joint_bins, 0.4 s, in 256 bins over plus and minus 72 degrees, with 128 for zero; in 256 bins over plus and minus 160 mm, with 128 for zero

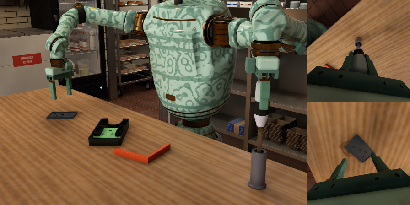R joints 121 49 -126 101 -104 79 -81, 518 -288 855, 0 0 -100, 97 25 0, 72. L joints 96 85 -67 77 136 -135 -6, 418 626 993, 0 0 -100, 73 68 0, 33. Torso joints 240. Base. Camera 1209 1150 1266, -61 -74 -28, -76 64 -2

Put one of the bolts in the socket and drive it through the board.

124 129 132 128 125 130 175 120 147 127 134 137 150 103 163 54 127 128 128 128
